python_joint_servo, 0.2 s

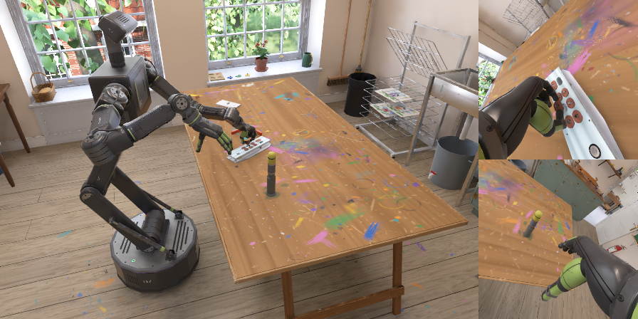R joints 52 82 -37 118 -107 75 -146, 444 -378 320, 0 0 -100, 100 0 0, 96, tips 15 -12 123, 21 106 124, 4 106 125, -13 107 122, -28 104 102. L joints 41 3 -40 67 -9 -91 71, 584 119 52, -5 5 -100, -78 -63 0, 10, tips 16 -28 107, 18 -64 108, 7 -44 69, -10 -41 61, -21 -40 55. Torso joints 457. Base. Camera 551 -1463 980, -1 84 -55, 100 -1 -3
right.servo_j([0.911, 1.434, -0.639, 2.065, -1.873, 1.314, -2.547])
right.gripper.move(0.096)
right.move_thumb(0.015, -0.012, 0.123)
right.move_index(0.021, 0.106, 0.124)
right.move_middle(0.004, 0.106, 0.125)
right.move_ring(-0.013, 0.107, 0.122)
right.move_little(-0.028, 0.104, 0.102)
left.servo_j([0.709, 0.046, -0.705, 1.176, -0.162, -1.586, 1.234])
left.gripper.move(0.010)
left.move_thumb(0.016, -0.028, 0.107)
left.move_index(0.018, -0.064, 0.108)
left.move_middle(0.007, -0.044, 0.069)
left.move_ring(-0.010, -0.041, 0.061)
left.move_little(-0.021, -0.040, 0.055)
torso.move(0.457)
base.move(0.000, 0.000, 0.000)

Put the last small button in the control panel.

left.servo_j([0.703, 0.041, -0.707, 1.158, -0.169, -1.565, 1.245])
left.gripper.move(0.000)
left.move_thumb(0.016, -0.031, 0.105)
left.move_index(0.019, -0.058, 0.106)
left.move_middle(0.007, -0.043, 0.068)
left.move_ring(-0.010, -0.041, 0.060)
